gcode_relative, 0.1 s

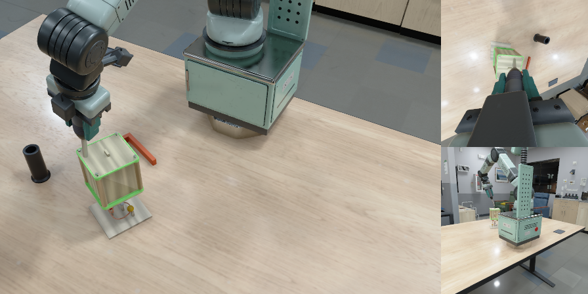R 513 -77 330, -15 -30 -94, -5 -95 31, 34. Camera 950 440 893, -63 -34 -70, -48 88 1

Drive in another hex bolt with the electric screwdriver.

G91 G1 X0.5 Y1.2 Z2.4 A3.6 B-1.7 C-0.1 S0.4
